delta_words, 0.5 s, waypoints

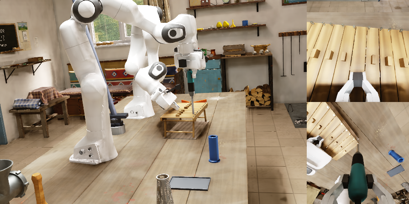R 154 255 1669, 0 100 0, 52 0 -86, 31. L 85 448 1837, 70 69 -19, -25 -1 -97, 0. Camera 579, -2 22 98, 100 9 0

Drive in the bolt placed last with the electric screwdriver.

R down 5 close 31 L down 5 away 1 tipaway 0 open 1
